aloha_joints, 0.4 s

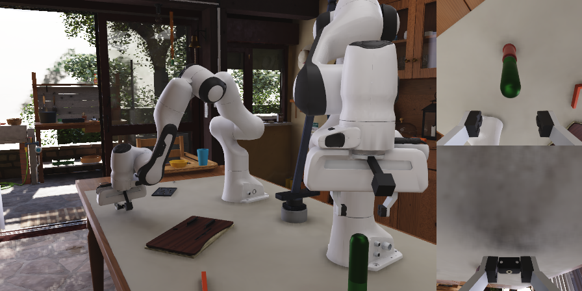R joints 43 41 -40 129 8 24 87, 581 -409 25, -3 -38 -92, 100 7 -6, 23. L joints -57 -15 10 142 4 53 11, 367 681 285, 1 0 -100, 87 -50 1, 58. Camera 863 1145 487, -42 -90 -14, -90 43 -1
[-0.987, -0.256, 0.174, 2.477, 0.062, 0.917, 0.189, 0.72, 0.742, 0.717, -0.694, 2.246, 0.136, 0.413, 1.526, 0.29]

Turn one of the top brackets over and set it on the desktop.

[-0.987, -0.255, 0.174, 2.476, 0.062, 0.917, 0.189, 0.72, 0.926, 0.848, -0.817, 2.247, 0.108, 0.398, 1.724, 0.25]
